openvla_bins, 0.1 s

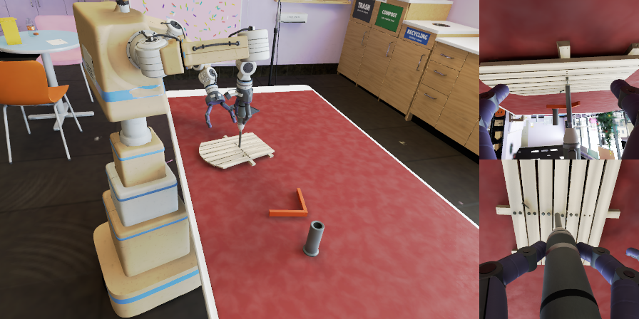R 9 -168 1330, -6 80 60, -51 -54 67, 25, tips 0 -19 144, 0 23 146. L -82 -173 1479, 29 95 -12, 88 -22 41, 109, tips 0 63 146, 0 -62 147. Base. Camera 758, 6 -83 -56

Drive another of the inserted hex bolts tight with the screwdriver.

128 129 128 128 128 128 21 128 128 128 128 128 128 128 128 128 128 128 128 220 128 128 128 128 128 128 128 128 128
